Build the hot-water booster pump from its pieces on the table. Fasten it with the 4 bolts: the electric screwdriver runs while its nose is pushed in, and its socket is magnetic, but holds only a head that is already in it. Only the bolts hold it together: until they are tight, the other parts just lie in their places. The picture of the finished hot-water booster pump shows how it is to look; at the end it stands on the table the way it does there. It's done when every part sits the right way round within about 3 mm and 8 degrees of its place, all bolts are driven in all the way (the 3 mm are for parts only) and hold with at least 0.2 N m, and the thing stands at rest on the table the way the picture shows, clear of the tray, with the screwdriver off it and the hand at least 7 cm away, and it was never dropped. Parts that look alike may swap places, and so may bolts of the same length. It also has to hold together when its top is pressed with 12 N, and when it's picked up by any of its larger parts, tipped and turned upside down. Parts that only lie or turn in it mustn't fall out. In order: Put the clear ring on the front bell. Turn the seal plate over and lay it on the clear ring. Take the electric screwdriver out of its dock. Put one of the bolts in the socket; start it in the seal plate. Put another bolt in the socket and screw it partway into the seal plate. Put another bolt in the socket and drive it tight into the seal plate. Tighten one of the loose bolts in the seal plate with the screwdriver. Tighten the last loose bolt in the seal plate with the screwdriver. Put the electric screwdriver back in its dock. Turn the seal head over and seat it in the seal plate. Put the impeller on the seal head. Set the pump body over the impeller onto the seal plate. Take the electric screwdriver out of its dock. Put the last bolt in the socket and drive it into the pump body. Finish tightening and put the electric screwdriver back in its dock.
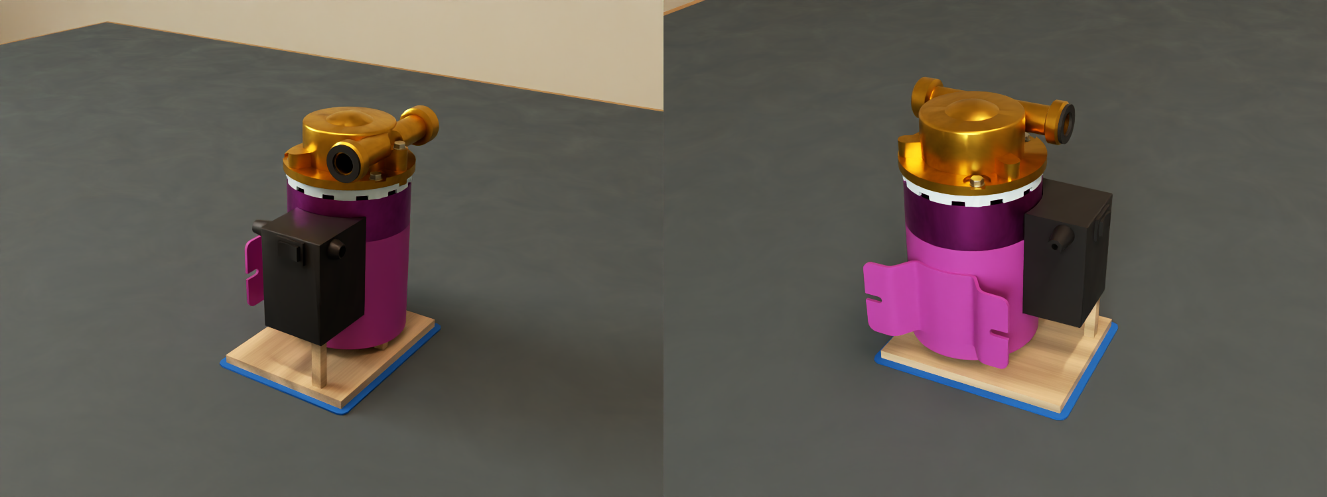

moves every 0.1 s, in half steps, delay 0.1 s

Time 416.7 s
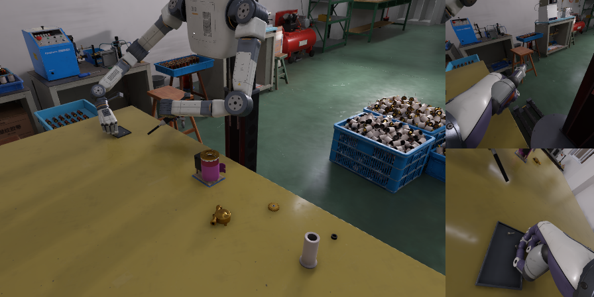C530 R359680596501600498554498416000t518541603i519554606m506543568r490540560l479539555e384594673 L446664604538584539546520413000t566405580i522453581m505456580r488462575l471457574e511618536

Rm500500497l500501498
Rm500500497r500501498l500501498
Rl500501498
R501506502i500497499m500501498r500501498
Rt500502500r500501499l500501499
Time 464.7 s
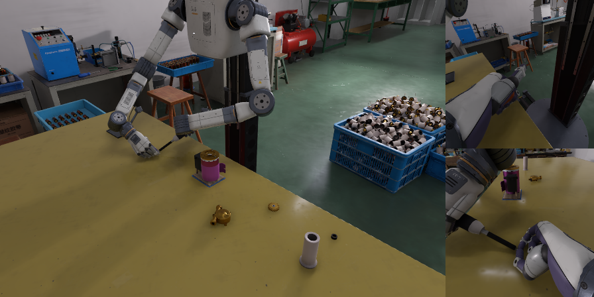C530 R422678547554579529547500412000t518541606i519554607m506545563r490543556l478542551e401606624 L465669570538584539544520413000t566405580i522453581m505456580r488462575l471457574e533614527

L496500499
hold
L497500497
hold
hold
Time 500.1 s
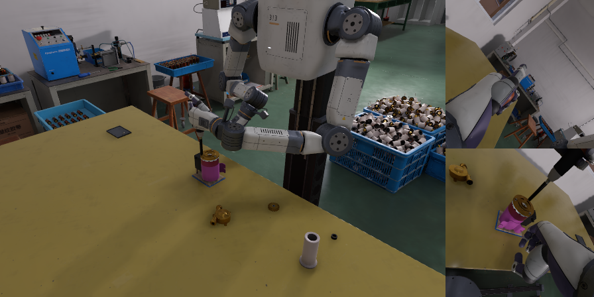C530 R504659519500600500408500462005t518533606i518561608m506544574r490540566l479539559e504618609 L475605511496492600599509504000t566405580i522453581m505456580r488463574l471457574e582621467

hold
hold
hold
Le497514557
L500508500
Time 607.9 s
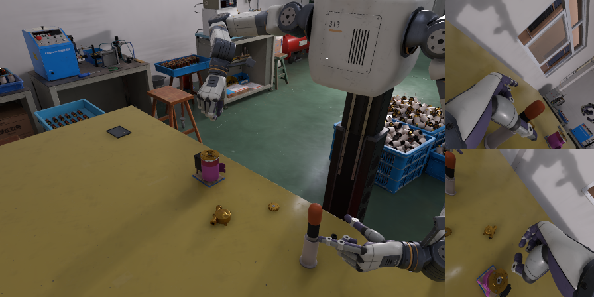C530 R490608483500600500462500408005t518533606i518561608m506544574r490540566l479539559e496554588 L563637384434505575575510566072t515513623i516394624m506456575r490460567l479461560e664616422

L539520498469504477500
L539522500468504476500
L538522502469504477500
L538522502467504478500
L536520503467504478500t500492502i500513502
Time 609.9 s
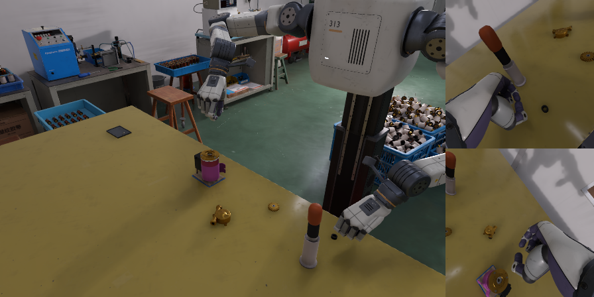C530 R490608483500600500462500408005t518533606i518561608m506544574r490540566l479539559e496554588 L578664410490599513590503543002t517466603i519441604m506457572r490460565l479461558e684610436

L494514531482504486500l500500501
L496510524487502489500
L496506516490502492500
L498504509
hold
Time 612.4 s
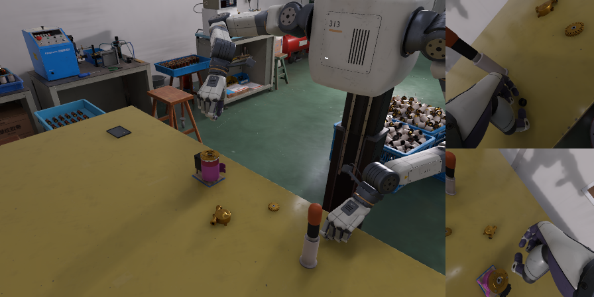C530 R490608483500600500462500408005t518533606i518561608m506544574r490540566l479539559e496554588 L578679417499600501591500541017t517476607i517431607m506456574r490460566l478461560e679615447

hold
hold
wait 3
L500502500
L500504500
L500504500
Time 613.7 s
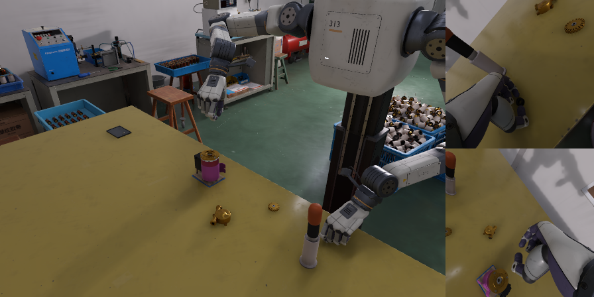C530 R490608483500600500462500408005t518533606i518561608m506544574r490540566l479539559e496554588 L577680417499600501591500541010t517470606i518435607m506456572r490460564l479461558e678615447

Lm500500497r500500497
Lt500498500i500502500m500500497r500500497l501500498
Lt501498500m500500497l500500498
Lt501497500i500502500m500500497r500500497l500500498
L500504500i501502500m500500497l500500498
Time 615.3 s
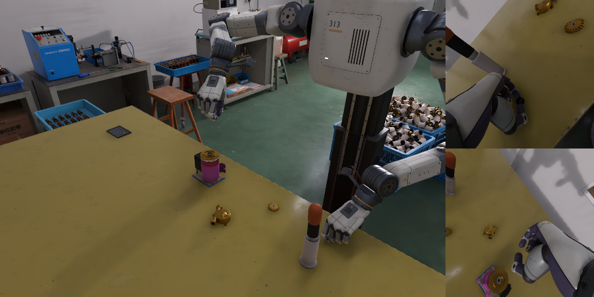C530 R490608483500600500462500408005t518533606i518561608m506544574r490540566l479539559e496554588 L578679417499600501591500541005t518467606i518438607m506455565r490458557l479459552e679615447

L499476502
L498476501
L498478501
L499484498
hold
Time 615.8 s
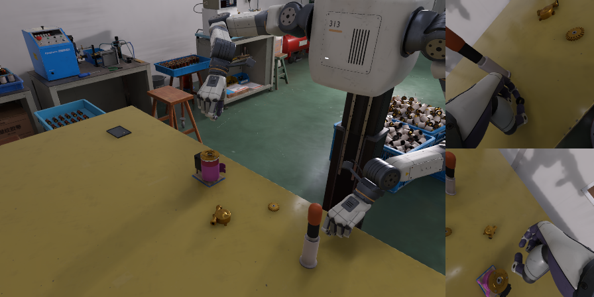C530 R490608483500600500462500408005t518533606i518561608m506544574r490540566l479539559e496554588 L577673417499600501591500541005t517467606i518438607m506455565r490458557l479459552e679614446

hold
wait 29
Rt500498500i500502500
R503500495501504496500t500491502i499508500 L495492504502500501500
R506498490501510487500 L488482508506500507500
R510496485500514479500t499494501 L478472510511500511500
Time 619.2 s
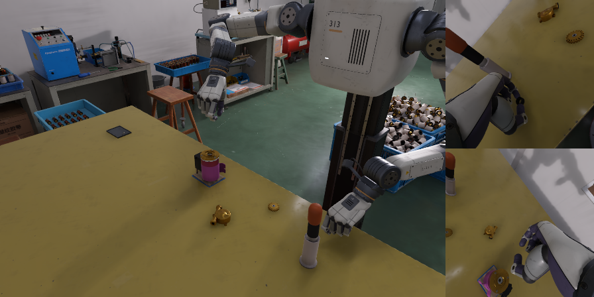C530 R490608482502600500460501408012t518528607i518566608m506544574r490540566l479539559e496555588 L577672418498600502591501541005t517467606i518438607m506455565r490458557l479459552e679614446

R513496480499518475500t499498499 L473468514514500515500
R516496475500522471500 L467462517519500517500
R518494474500524469500 L464458520522500519500
R518494474500524469500 L462452519522500521500
R520496474500522469500 L458448520523502523500
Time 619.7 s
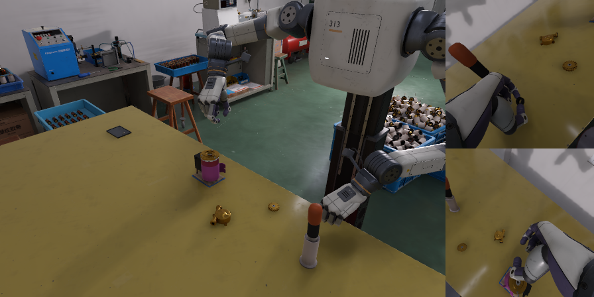C530 R495607476528596497444514418017t517524607i517569608m506544574r490540566l479539559e494566581 L567662423483597518590508542005t517467606i518438607m506455565r490458557l479459552e678614442

R520496474500522469500 L460450521523502523500
R518494474501524466500 L460450521522500521500
R518494476502524468500 L462452521522500521500
R518492476500524469500 L458450520523500523500
R520494476500522469500 L459452517523500523500
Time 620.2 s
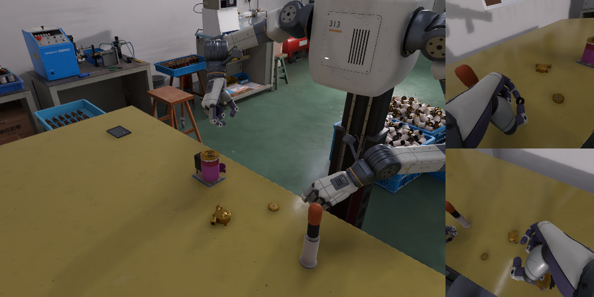C530 R501605469552584488435531431017t517524607i517569608m506544574r490540566l479539559e492573574 L556648429465586537588517544005t517467606i518438607m506455565r490458557l479459552e675616438

R522496473500522469500 L463454516522500521500
R522498473500524469500 L466454513522500521500e485506492
R520496474499524467500 L470452512523500523500
R520496476501524466500 L472452510523500523500
R522496475502522468500 L473454507522502521500
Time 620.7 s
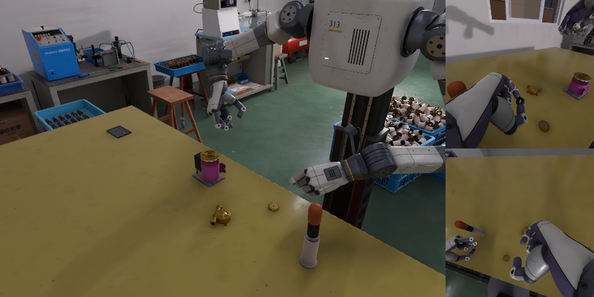C530 R507603463569569477433548443017t517524607i517569608m506544574r490540566l479539559e492578570 L548637433452571551585523548005t517467606i518438607m506455565r490458557l479459552e672617436

R522496475500522469500 L474454503522502521500
R520496476500524469500 L475454501523500523500
R520496476500524469500 L480454501523500523500
R522496475500524469500 L482452501523500523500e491500484
R523498477500524469500 L483452498522500521500
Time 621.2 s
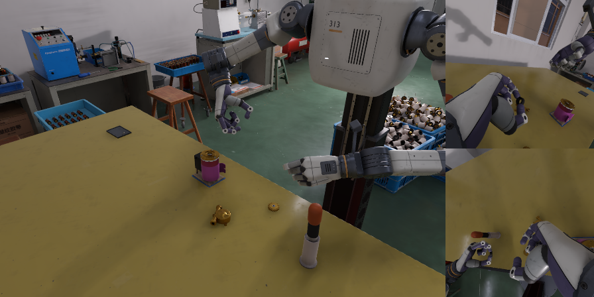C530 R513601455579546460440567457017t517524607i517569608m506544574r490540566l479539559e494585566 L541623434440547564580529553005t517467606i518438607m506455565r490458557l479459552e670617430

R523498477500524469500 L483452498522500521500
R523498479500522469500 L482454497522500521500
R525498479500522469500 L482456497522500521500t501497499
R525498479500522469500 L482456497520500521500
R525498477500524469500 L484458500520502519500
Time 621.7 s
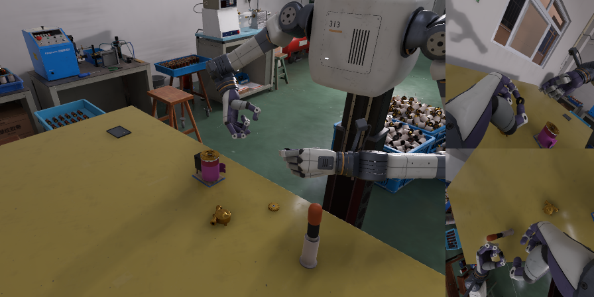C530 R519600449579523443453582468017t517524607i517569608m506544574r490540566l479539559e498591564 L536610434433522571574533559005t518467606i518438607m506455565r490458557l479459552e665618430

R523498477500522469500 L486462502517502518500
R521498478500520471500 L485466500517500516500
R517498481501518475500 L487470499514500513500
R516498483500516479500 L489476499511500511500t500497499
R515498486500514484500 L491480498509500510500
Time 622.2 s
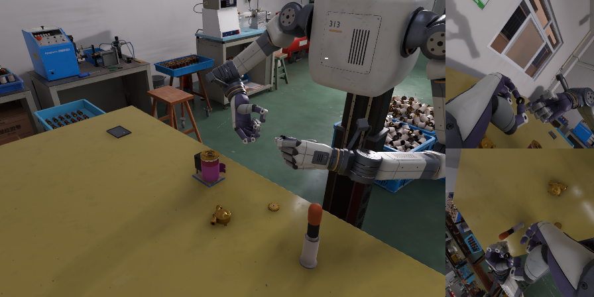C530 R524599443572506431468591475017t517524607i517569608m506544574r490540566l479539559e502596563 L533601434432505574571534562005t518467606i518438607m506455565r490458557l479459552e660622436

R513498488500510485500 L494486500508500506500
R511498493499506490500 L496492501505500503500
hold
L500500500
hold
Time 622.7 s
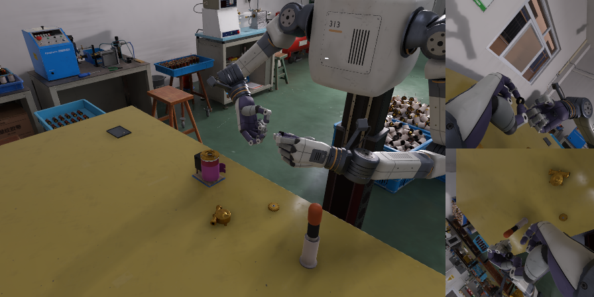C530 R526598441568500426475594476017t517524607i517569608m506544574r490540566l479539559e504599562 L532599434432499574569534564005t518467606i518438607m506455565r490458557l479459552e657623439

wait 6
R505500495
R518498483500498500500
R531498471499494498500
R538498465
R537500467498496499500
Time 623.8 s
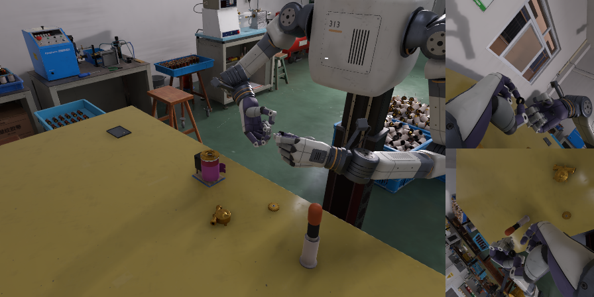C530 R531598436570499428476594475017t517524607i517569608m506544574r490540566l479539559e505603555 L532599434432499574569534564005t518467606i518438607m506455565r490458557l479459552e657623439

R529500476
R518500483
R508500492
R503500497
hold
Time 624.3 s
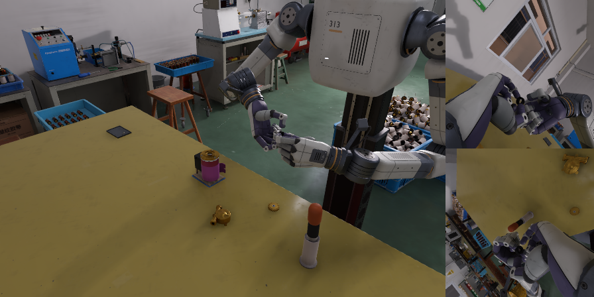C530 R536598432570498429476594474017t517524607i517569608m506544574r490540566l479539559e506605550 L532599434432499574569534564005t518467606i518438607m506455565r490458557l479459552e657623439

hold
Rt500502500i500497500
Rt501511500i501491500
Rt500503499i500497499m500500499r500500499
Rt501503498i501497498m500500497r500500497l500500498
Rt500501498i500498498
Rm500500497r500500497l501500497
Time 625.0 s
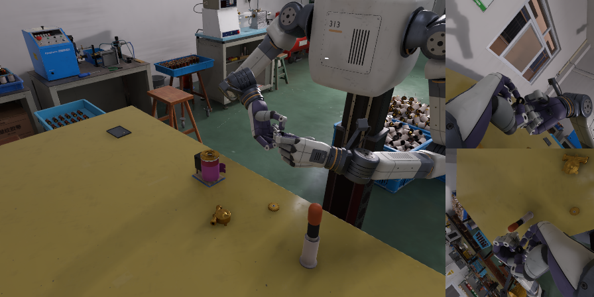C530 R536598432570498429476594474009t517530605i518564607m507544573r490540564l479539558e506605550 L532599434432499574569534564005t518467606i518438607m506455565r490458557l479459552e657623439

Rt500502500m500500497r500500497
Rt500502500i500498500m500500497r500500497l501501497
Rm500500497r500500497
Ri500498500m500500497r500501498
Rt500502500i500497500m500500497l500501499
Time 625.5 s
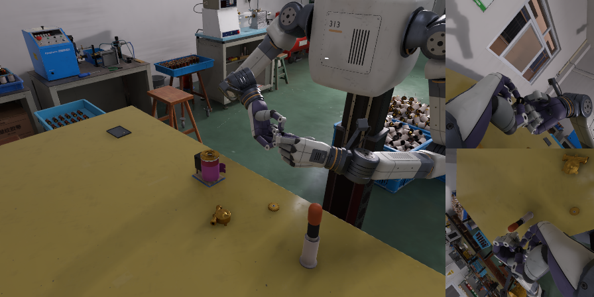C530 R536598432570498429476594474005t517532605i518561607m507544568r490540560l479540554e506605550 L532599434432499574569534564005t518467606i518438607m506455565r490458557l479459552e657623439

Rm500501498r500501499
Rt501503499l499501499
Ri501497499r499501499
hold
Rt500503499
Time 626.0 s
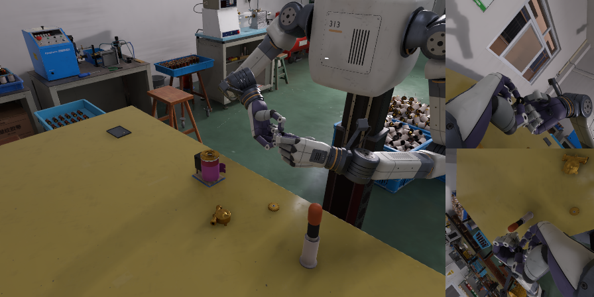C530 R536598432570498429476594474005t518533606i518561608m507545565r490542559l478541553e506605550 L532599434432499574569534564005t518467606i518438607m506455565r490458557l479459552e657623439

Ri500496498 Lt500498499
Lt500499500i500501500
Lt500502500i500498500
Lt500504502i500496500
Lt499507500i499493500m500500501r500500501l500500501
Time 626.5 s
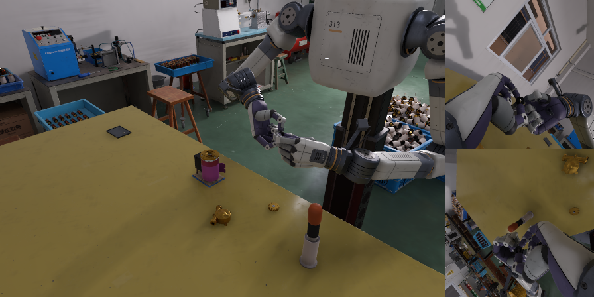C530 R536598432570498429476594474005t517533606i518561607m507545565r490542558l478541553e506605550 L532599434432499574569534564007t518468606i518437607m506455565r490458557l479459552e657623439

Lt500509501i499492500m500501505r500501504l500502503
Lt499507501i499495501m500500506
Lt500504500m500500506l501502503
Lm500500505r500500502l501501503
Lt500500499r500500502
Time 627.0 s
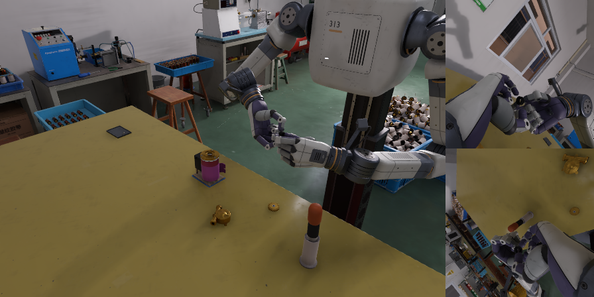C530 R536598432570498429476594474005t517533606i518561607m507545565r490542558l478541553e506605550 L532599434432499574569534564020t517477607i517429608m506456571r490459561l479461556e657623439

Ll500500502
Lm500500501r500500502l500500502
hold
Lr500500502
hold
Lr500500502
Lr500501501
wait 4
R497502503 L501500498
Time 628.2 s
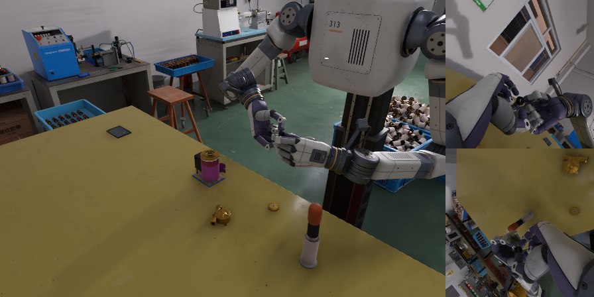C530 R536598432570498429476594474005t517533606i518561607m507545565r490542558l478541553e506605550 L532599434432499574569534564019t517477606i517429608m506456574r490460566l479461559e657623439

R487504512501498504500 L511500489
R475508523500494508500 L523500479
R470512533498486517500 L533502468498500499500
R467518538498482523500 L539504460492500494500
R466522536498478530500 L542504457484500488500
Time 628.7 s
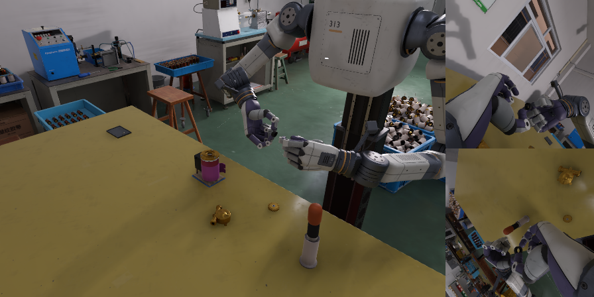C530 R531600437574504433470591472005t517533606i518561607m507545565r490542558l478541553e504602555 L537599429432500573569534564019t517477606i517429608m506456574r490460566l479461559e660622438

R464526535498478532500 L543504459479502483500
R464528535498476532500 L539504460478502481500
R464528535498478532500 L533502462478502481500
R466526536498478532500 L530502467478502481500
R469528538498478530500 L529502469476502482500
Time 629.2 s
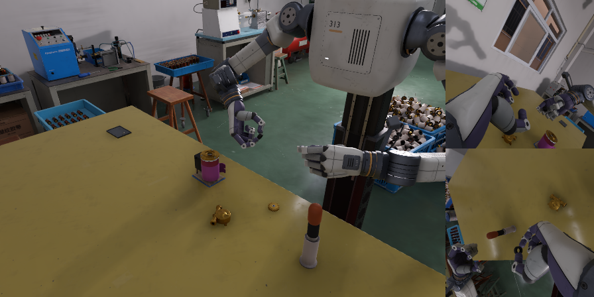C530 R521608448582527450451579462005t517533606i518561607m507545565r490542558l478541553e499593564 L547601418435526572576534556019t517477606i517429608m506456574r490460566l479461559e674611420

R471526537498476532500 L529504469476502480500
R472526533498476532500 L527502470476502480500
R467524532498478532500 L527504470478502481500
R464528535498478530500 L527504470476502482500
R466526536498478530500 L527502472476500482500
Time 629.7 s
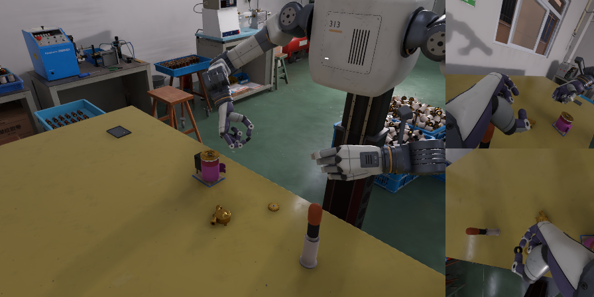C530 R513616458581549466441563450005t517533606i518561607m507545565r490542558l478541553e497586570 L555603410443551565582531548019t517477606i517429608m506456574r490460566l479461559e682599407

R468526536498478532500 L528500474476500480500
R470524533498478532500 L529502476478502479500
R470524533498478532500t500503499 L528502474478502479500
R472526535498478532500 L526504472478502481500
R473528538498478532500 L526504472476502482500
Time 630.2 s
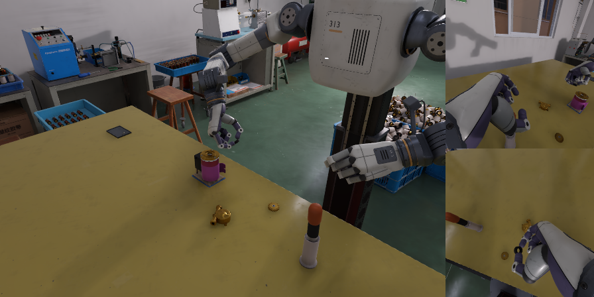C530 R505623467569570481437545437005t517533606i518561607m507545565r490542558l478541553e497580576 L562604402455572552588525541019t517477606i517429608m506456574r490460566l479461559e687586398

R473526538498476530500 L527504472476502482500
R474524540498476532500 L528504474476502480500
R473526538498478532500 L528504474478502479500
R473526538498478532500 L526502474476500480500
R471528539498478530500 L528504474476500480500
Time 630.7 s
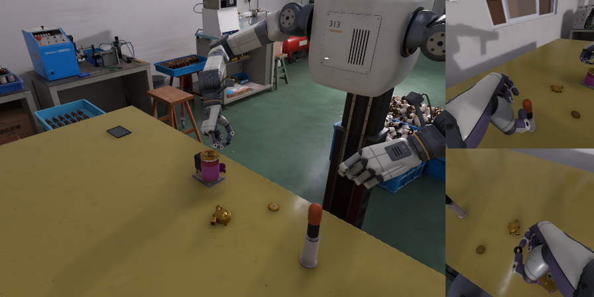C530 R497630478550586492441527424005t517533606i518560607m507545565r490542558l478541553e498573583 L570606395469588536592518536019t517477606i517429608m506456574r490460566l479461559e689574393

R471530539498478532500 L530506473476502480500
R471530539498478532500 L527506472478502481500
R473526538498478532500 L526506472478502481500
R473526538498478530500 L524504475478502481500
R475526538498478530500 L523504477479502483500
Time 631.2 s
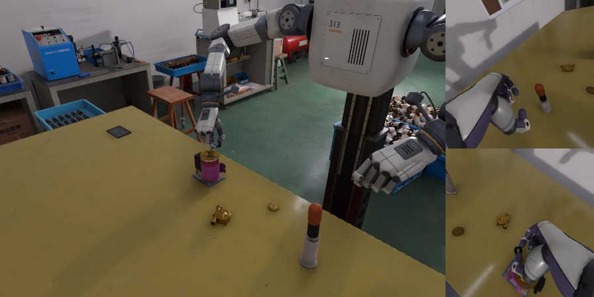C530 R490637487528596498451513414005t517533606i518560607m507545565r490542558l478541553e499566587 L577608388483597519594510532019t517477606i517429608m506456574r490460566l479461559e690566390

R477526535497480528500 L521504480481500484500
R480524533499480525500 L520506482484500486500
R483522528500484521500 L515504486486500487500
R484520523499488519500 L513504486489502491500
R484516519498490517500 L511502489492502492500
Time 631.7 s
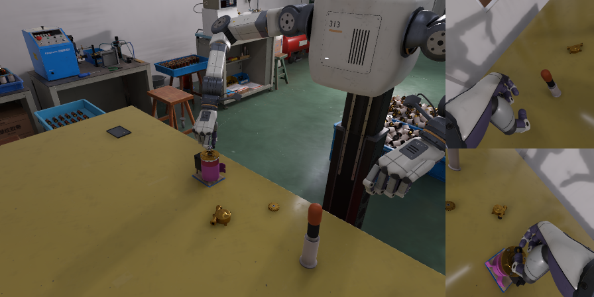C530 R483644496505600500466502406005t517533606i518560607m507545565r490542558l478541553e500558591 L582609382496600504595502530019t517477606i517429608m506456574r490460566l479461559e690561387

R487512514499490513500 L511502493492500494500
R494506508 L505500496495500495500
hold
hold
hold
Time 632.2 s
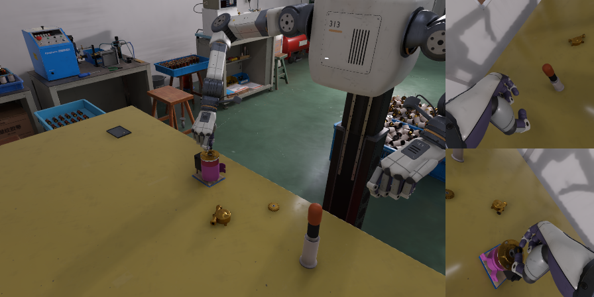C530 R481646498500600500470500405005t517533606i518560607m507545565r490542558l478541553e500557592 L584609381500600500595500530019t517477606i517429608m506456574r490460566l479461559e690560387

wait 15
R498502501504500501500
R498504499516500500500
R497508497529500498500
R498512494532500497500
R499514496526500497500
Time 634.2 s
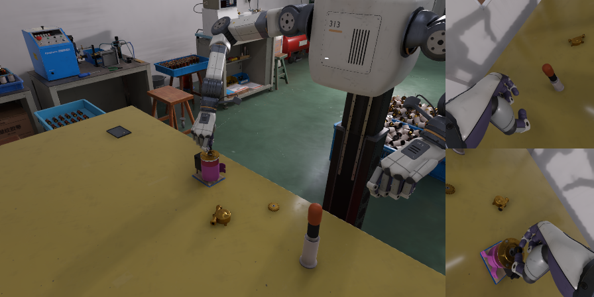C530 R481647498500599513470512405005t517533606i518560607m507545565r490542558l478541553e500564589 L584609381500600500595500530019t517477606i517429608m506456574r490460566l479461559e690560387

R498516499514500498500
R498514501
hold
hold
Ri501497499
